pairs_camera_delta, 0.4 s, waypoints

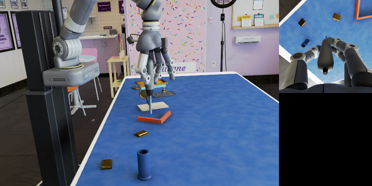R 43 -49 937, 2 95 30, 63 -25 74, 22, tips 0 -22 175, 30 12 177, 0 23 176, -30 95 176. Base. Camera 504, -6 -96 -28

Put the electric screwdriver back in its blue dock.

position x=-28 y=+53 z=-137 rotation rx=-0.3 ry=+0.1 rz=-0.1 grip=-15 thumb thumb_x=+0 thumb_y=+17 thumb_z=-7 index index_x=+0 index_y=-12 index_z=-6 middle middle_x=+0 middle_y=-17 middle_z=-7
